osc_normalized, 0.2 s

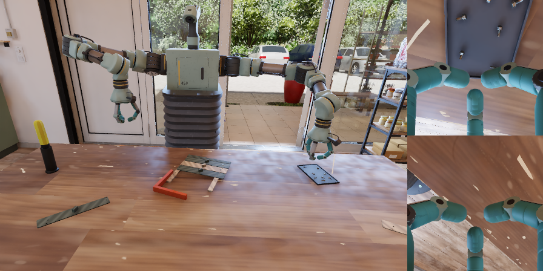R 366 -287 175, 0 0 -100, 28 -96 0, 21, tips 0 -19 133, 16 9 132, -16 10 133. L 462 537 52, 0 0 -100, 70 -71 0, 15, tips 0 16 132, 14 -8 133, -13 -8 132. Base. Camera 1325 40 511, -92 2 -38, 1 100 2

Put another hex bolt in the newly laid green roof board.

[0.000, 0.000, 0.000, 0.000, 0.000, 0.000, 0.69, 0.000, 0.000, 0.000, 0.000, 0.000, 0.000, 0.000, 0.000, 0.000, 0.000, 0.000, 0.000, 0.000, 0.000, 0.000, 0.78, 0.000, 0.000, 0.000, 0.000, 0.000, 0.000, 0.000, 0.000, 0.000, -0.008, 0.067, -0.085]
